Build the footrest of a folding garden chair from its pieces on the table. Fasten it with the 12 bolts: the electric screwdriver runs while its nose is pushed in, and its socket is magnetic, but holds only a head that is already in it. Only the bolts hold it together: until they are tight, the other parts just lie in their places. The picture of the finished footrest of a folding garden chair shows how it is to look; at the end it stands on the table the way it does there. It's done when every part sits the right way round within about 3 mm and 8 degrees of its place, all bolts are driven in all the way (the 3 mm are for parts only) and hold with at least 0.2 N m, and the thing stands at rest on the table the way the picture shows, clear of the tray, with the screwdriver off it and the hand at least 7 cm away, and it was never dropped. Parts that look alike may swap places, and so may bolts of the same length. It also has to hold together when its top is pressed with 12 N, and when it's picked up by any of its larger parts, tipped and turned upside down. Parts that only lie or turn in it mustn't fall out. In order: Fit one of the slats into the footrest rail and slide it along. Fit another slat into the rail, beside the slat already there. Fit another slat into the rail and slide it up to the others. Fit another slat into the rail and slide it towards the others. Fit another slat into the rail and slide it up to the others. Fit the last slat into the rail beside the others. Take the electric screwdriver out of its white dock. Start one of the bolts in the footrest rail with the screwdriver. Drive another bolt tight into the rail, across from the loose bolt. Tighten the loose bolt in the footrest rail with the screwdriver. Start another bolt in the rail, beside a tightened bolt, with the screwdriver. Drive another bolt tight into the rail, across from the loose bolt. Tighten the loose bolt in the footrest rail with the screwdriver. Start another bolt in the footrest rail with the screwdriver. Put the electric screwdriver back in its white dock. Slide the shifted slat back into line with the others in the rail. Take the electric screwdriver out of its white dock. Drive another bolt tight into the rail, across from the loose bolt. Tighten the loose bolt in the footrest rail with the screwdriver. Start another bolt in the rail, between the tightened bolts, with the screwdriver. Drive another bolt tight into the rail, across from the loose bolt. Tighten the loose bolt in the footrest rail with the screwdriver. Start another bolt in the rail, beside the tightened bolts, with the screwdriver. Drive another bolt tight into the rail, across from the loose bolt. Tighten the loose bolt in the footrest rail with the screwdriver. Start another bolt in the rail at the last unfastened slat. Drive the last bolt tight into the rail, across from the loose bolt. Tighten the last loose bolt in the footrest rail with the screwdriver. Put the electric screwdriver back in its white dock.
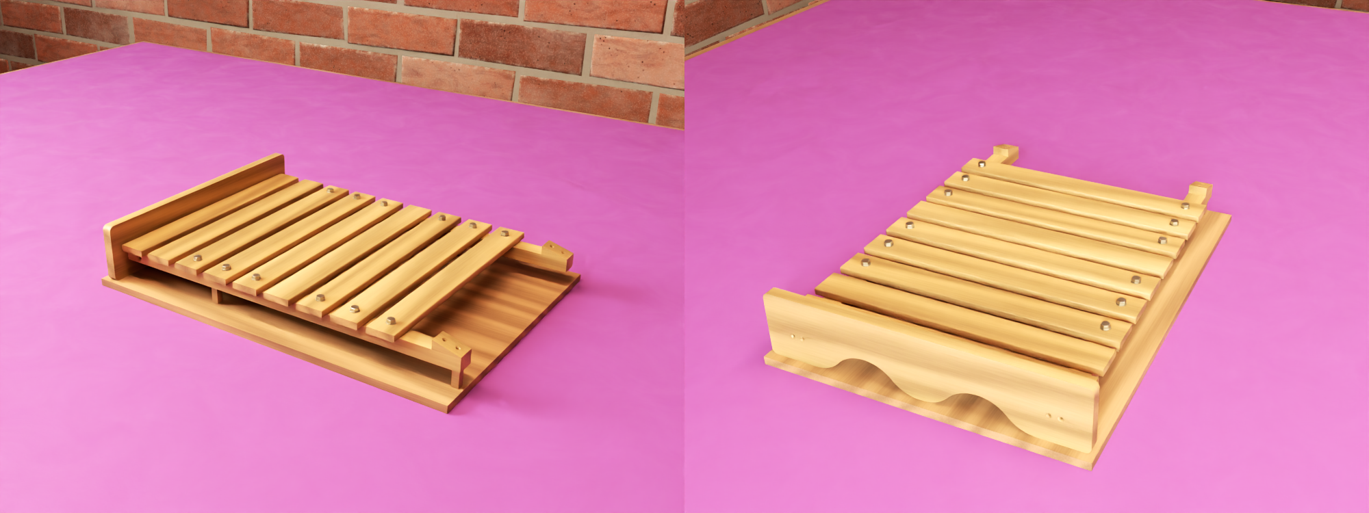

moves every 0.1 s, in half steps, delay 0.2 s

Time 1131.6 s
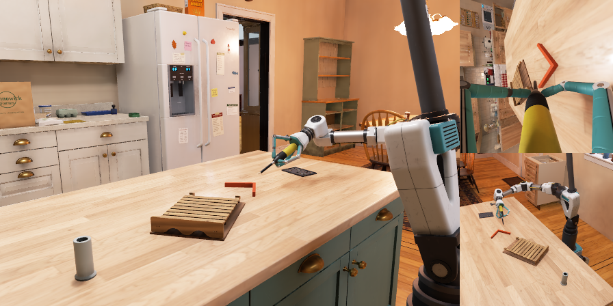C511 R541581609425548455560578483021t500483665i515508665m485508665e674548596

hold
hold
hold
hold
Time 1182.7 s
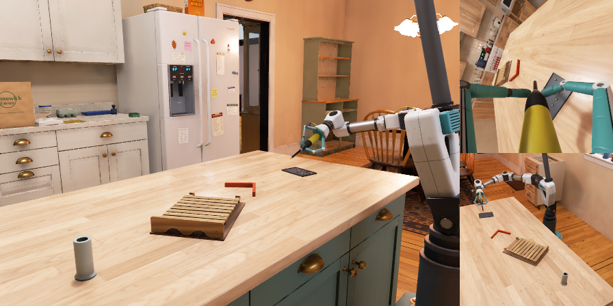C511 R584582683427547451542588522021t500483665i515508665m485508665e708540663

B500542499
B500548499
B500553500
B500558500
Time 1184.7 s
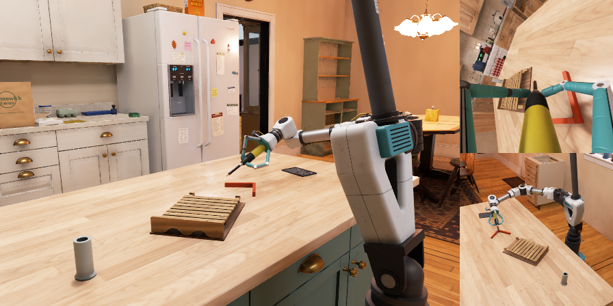C511 R505581604427548451543588523021t500483665i515508665m485508665e631541584

hold
hold
hold
hold
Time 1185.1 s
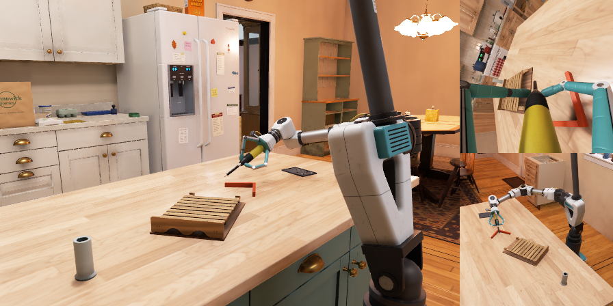C511 R506582605427548451542588522021t500483665i515508665m485508665e631541584

hold
hold
hold
hold
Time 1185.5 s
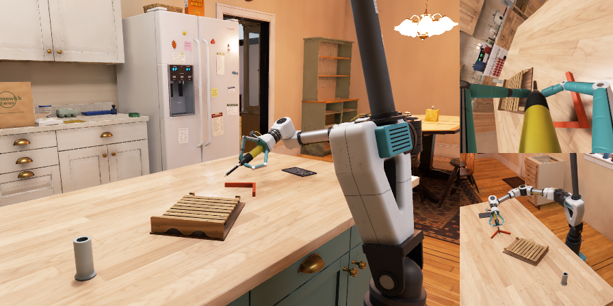C511 R504581603427548451543588523021t500483665i515508665m485508665e630540584

hold
hold
hold
R495494491 B500500500
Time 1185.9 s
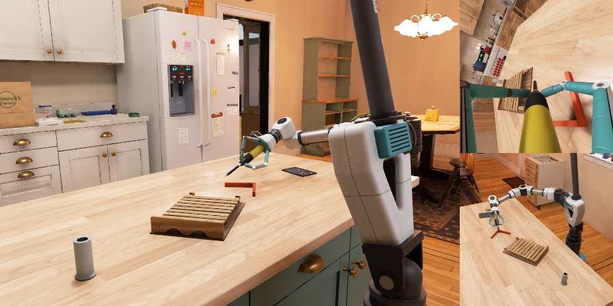C511 R506582605427547451542588522021t500483665i515508665m485508665e631541584

hold
hold
hold
hold
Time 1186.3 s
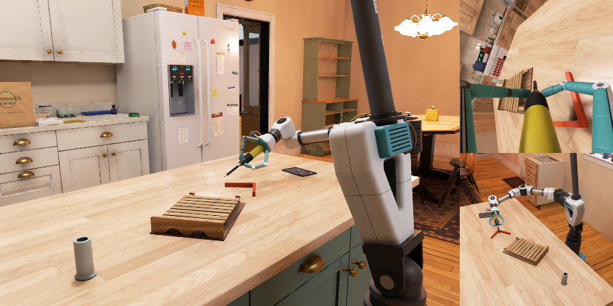C511 R505582604427548451542588523021t500483665i515508665m485508665e631540584

hold
hold
hold
hold
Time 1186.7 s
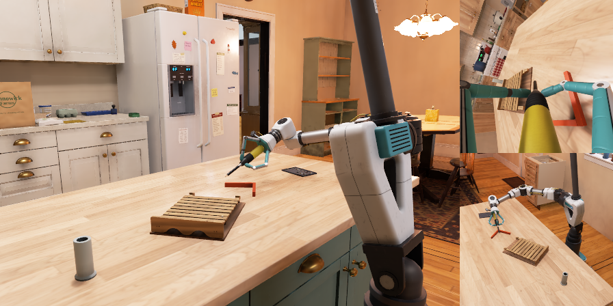C511 R506582605427548451542588522021t500483665i515508665m485508665e631541585

hold
hold
hold
hold
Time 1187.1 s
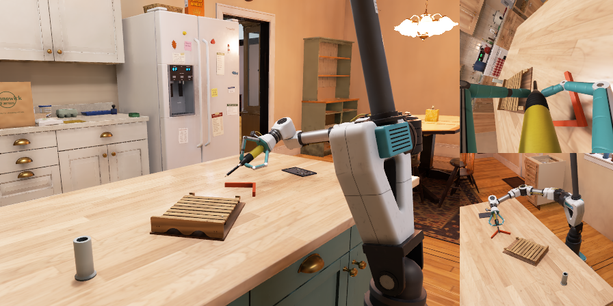C511 R506582604427548451542588523021t500483665i515508665m485508665e631540584

hold
hold
hold
hold
hold
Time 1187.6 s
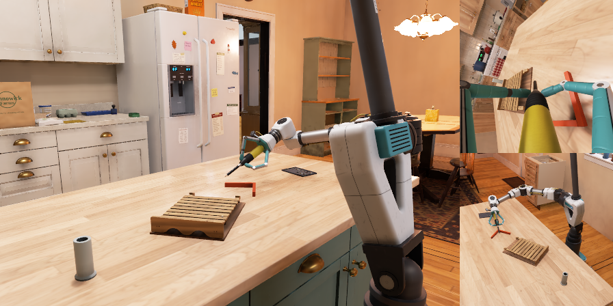C511 R506582604427548451542588522021t500483665i515508665m485508665e631541584

hold
hold
hold
hold
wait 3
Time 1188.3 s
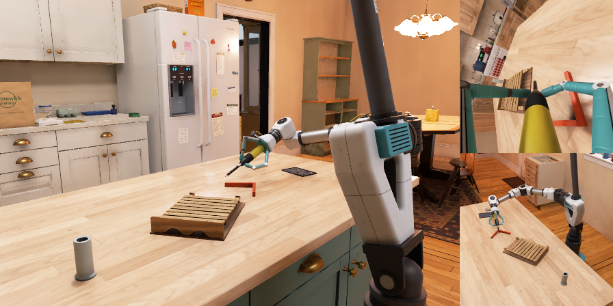C511 R506582604427548451542588522021t500483665i515508665m485508665e631541584

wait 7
R497486487505500496500
R486470472511500488500
R472454447520498480500
R454446421526498472500
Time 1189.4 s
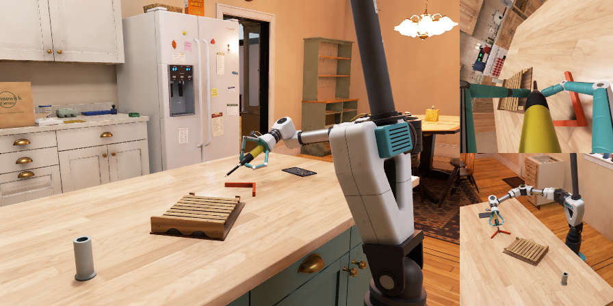C511 R506581604427549452543587523021t500483665i515508665m485508665e631540584

R441448400529496469500
R433454391529496469500e440424505
R431460388527496471500
R431468385526496472500
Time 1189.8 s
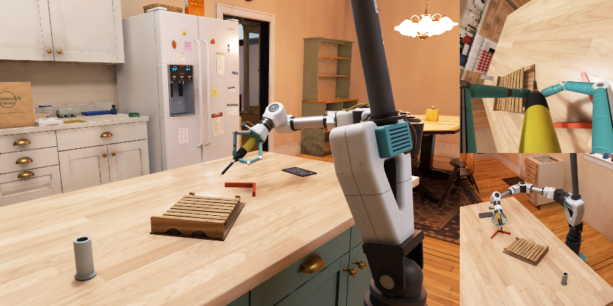C511 R497574589438567459556574537021t500483665i515508665m485508665e626528585

R431472385524496473500e404426491
R428476385524494473500
R428478385523494475500
R427482383522494473500e375430467
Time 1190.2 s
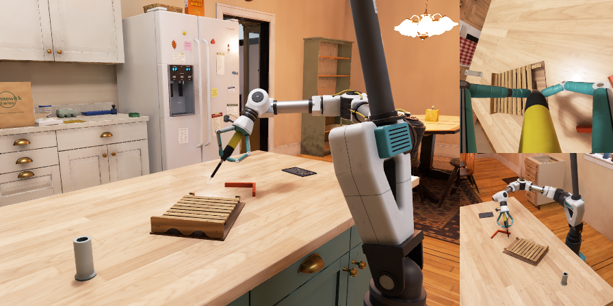C511 R486571571451581469565559548021t500483665i515508665m485508665e611515584

R427486383520494474500
R425488385521492476500e366436445
R425490385521492476500m526483480
R425492385521492476500
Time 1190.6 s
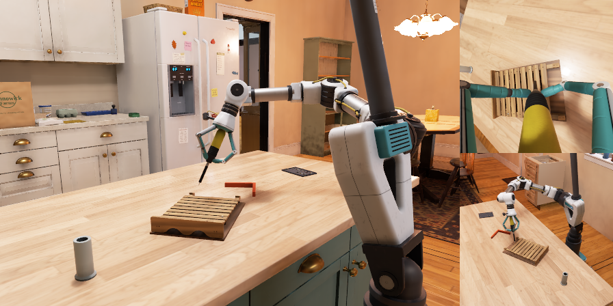C511 R476570555463590476571544555021t500483665i515508665m485508665e594506580

R424498386522492473500e353460406
R424502386523490472500
R422508390525490470500
R423510392525488470500
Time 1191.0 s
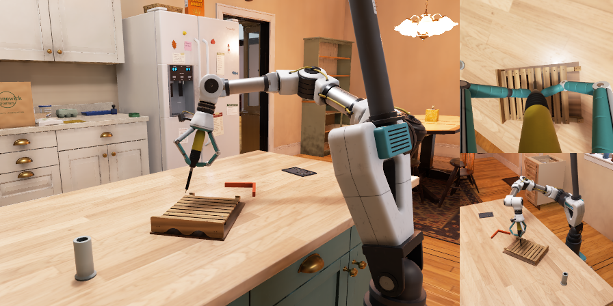C511 R462571535480597487573524564021t500483665i515508665m485508665e564496562

R435514402524488473500
R448518420521490476500
R466518450515494484500i479489485
R483508472e460518445
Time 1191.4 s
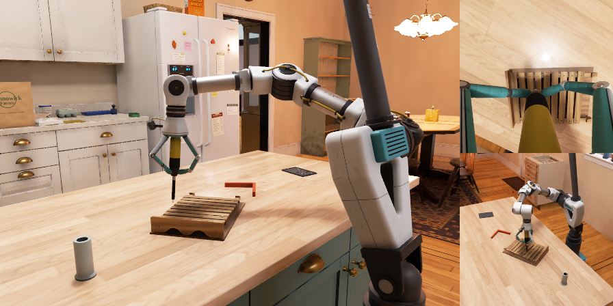C511 R451574519497600500571502571021t500483665i515508665m486508665e541497540

Rm525482480
hold
R504498499500500500500
hold
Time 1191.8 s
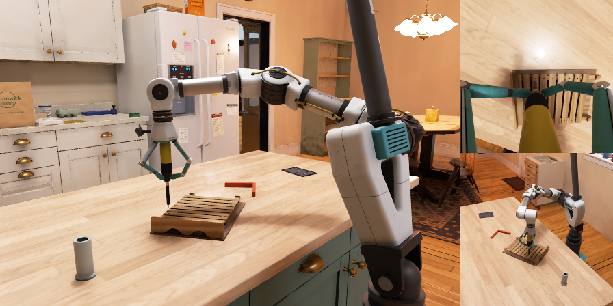C511 R449574516501600503570497572021t500483665i515508665m485508665e536498534

hold
Ri479488485
hold
hold
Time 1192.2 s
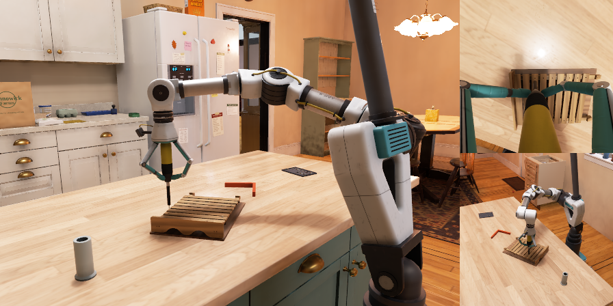C511 R450575516501600503570497572021t500483665i515508665m485508665e536498533

hold
hold
hold
hold
hold
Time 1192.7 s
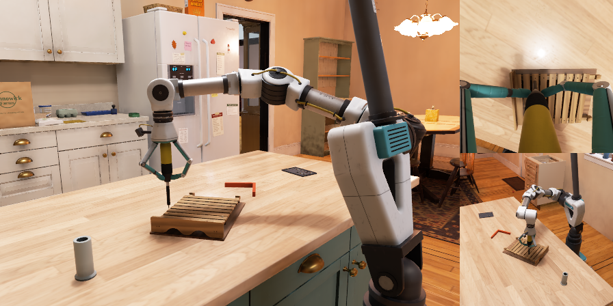C511 R449575516501600503570497572021t500483665i515508665m485508665e536498533

hold
hold
hold
hold
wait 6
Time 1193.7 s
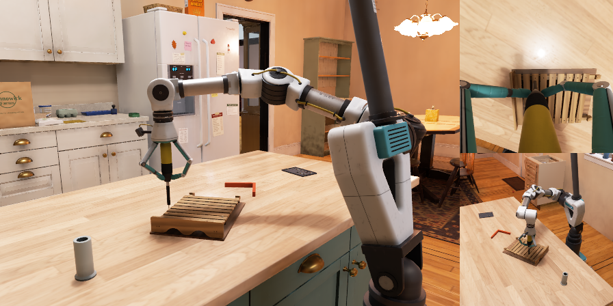C511 R449575516501600503570497572021t500483665i515508665m485508665e536498533

hold
R500498497
R499502498
R499504498
R497506500
R497508500
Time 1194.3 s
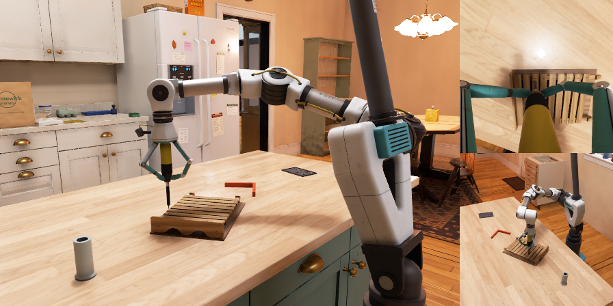C511 R449576516501600503570497572021t500483665i515508665m485508665e536499533

R497508500
R500508500
R502506499
R503504497
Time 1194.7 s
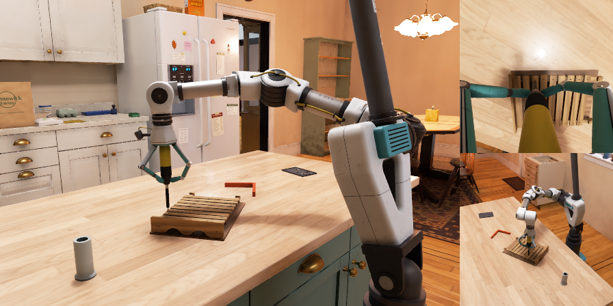C511 R448578517501600503570497572021t500483665i515508665m485508665e535500533

R503502497
hold
hold
R502498496
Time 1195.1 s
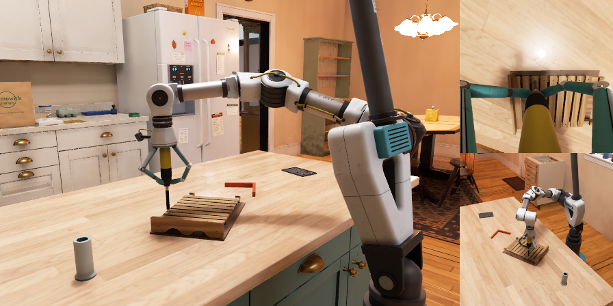C511 R449579517501600503570497572021t500483665i515508665m485508665e535501534

R500500497m526483480
hold
R500500497
R503496497
hold
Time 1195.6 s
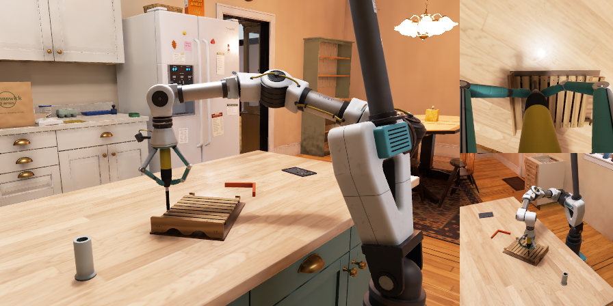C511 R449579517501600503570497572021t500483665i515508665m485508665e535501534

hold
R500496497
R500496497
hold
hold
